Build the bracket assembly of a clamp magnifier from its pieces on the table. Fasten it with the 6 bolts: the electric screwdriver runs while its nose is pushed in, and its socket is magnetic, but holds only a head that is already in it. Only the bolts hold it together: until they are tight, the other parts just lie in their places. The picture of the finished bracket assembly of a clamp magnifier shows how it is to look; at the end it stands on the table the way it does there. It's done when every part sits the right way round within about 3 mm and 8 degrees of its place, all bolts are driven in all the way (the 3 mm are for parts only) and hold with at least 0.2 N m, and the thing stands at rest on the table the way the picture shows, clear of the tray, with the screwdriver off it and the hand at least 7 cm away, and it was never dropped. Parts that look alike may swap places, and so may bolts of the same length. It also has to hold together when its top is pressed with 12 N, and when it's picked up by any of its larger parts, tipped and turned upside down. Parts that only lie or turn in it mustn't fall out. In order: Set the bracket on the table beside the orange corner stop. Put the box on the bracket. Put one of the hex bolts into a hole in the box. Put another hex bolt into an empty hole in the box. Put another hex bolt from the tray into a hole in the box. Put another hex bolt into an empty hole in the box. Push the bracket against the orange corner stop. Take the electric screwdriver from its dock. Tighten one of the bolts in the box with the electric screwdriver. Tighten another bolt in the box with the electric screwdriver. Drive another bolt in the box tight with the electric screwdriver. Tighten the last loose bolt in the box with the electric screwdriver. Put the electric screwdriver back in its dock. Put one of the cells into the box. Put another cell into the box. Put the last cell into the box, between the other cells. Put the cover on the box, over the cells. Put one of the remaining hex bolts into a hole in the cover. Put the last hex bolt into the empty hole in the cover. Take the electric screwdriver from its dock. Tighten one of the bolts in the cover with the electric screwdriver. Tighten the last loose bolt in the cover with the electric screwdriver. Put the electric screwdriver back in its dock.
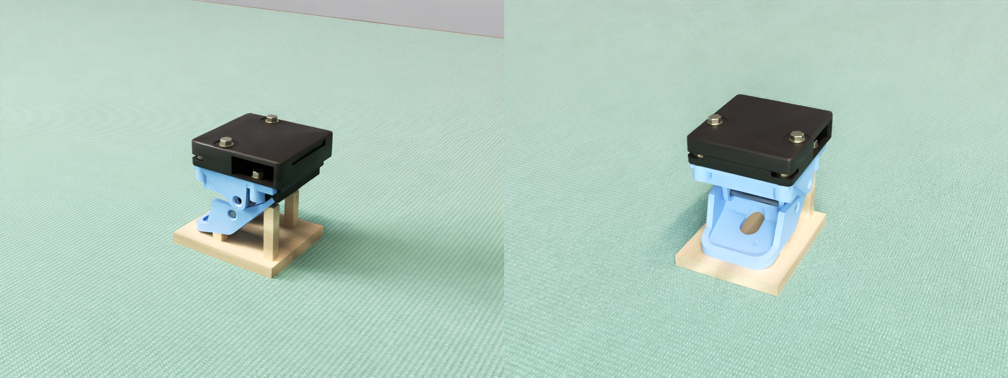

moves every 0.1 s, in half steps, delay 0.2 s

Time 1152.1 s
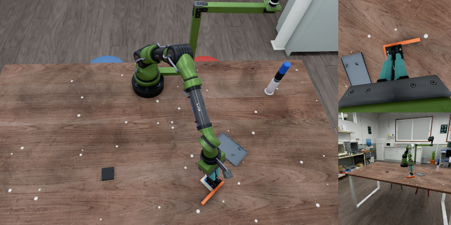C559 R546728314522595476426500433009e508647396

R500500500
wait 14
R500502500
R501506497505498504500
R504514495508498507500
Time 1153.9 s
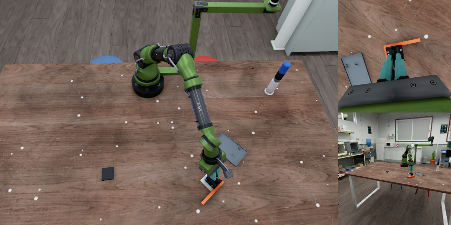C559 R546728314522595476426500433009e508647396

R506522494509498509500
R506528494509498509500
R503526498
R500520500
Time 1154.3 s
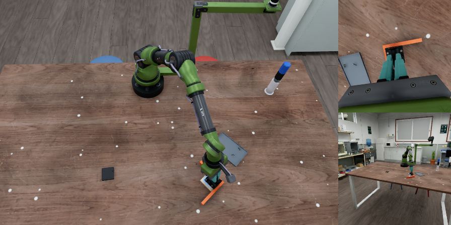C559 R547732313516597483427500431009e511653392

R500512500
R500510500
R502508499
hold
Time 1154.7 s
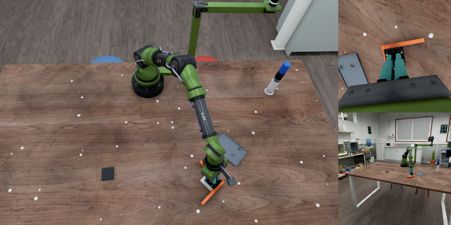C559 R547735313516597483427500431009e512655391

R502500499
R502500499
R502500499
hold
hold
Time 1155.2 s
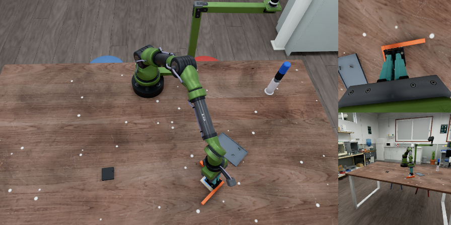C559 R547736313516597483427500431009e512655391

hold
hold
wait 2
R500500500500500500514
R500500500500500500504
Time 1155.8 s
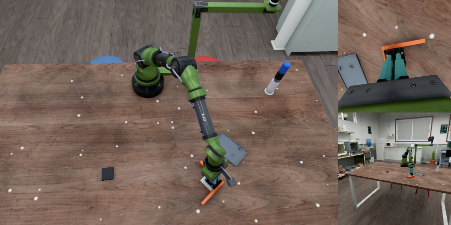C559 R548736312516597483427500431009e512655391

hold
hold
hold
R500498500
